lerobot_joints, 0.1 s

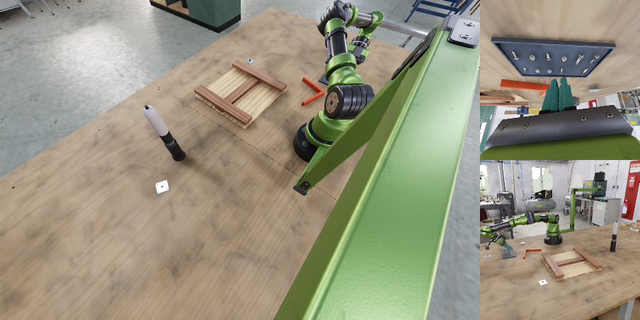R joints 50 76 -66 68 -9 145 84, 74 -393 41, -7 66 -75, -97 -22 -11, 6. Camera 19 449 527, 29 -37 -88, -79 -61 0
{"j1.pos": 49.8, "j2.pos": 76.4, "j3.pos": -66.5, "j4.pos": 67.8, "j5.pos": -8.7, "j6.pos": 144.8, "j7.pos": 84.4, "grip.pos": 7}

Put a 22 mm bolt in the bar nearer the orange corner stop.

{"j1.pos": 43.9, "j2.pos": 71.9, "j3.pos": -65.1, "j4.pos": 71.9, "j5.pos": -2.4, "j6.pos": 138.3, "j7.pos": 77.9, "grip.pos": 0}
